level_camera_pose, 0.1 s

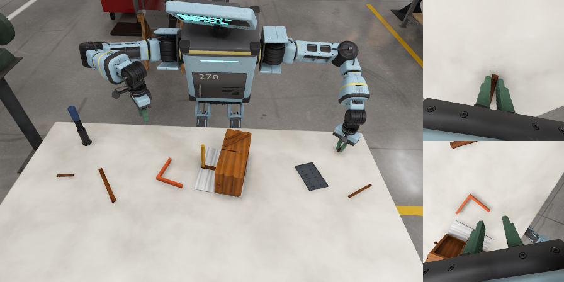R -287 770 900, 0 100 0, -53 0 85, 34. L 647 1034 958, 0 100 0, -68 0 74, 11. Base. Camera 1823, 0 71 70, 100 0 0
R428692475500600500447500585034 L662758490500600500432500574011 B500500500

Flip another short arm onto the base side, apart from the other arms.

L655752487495600500430496572009
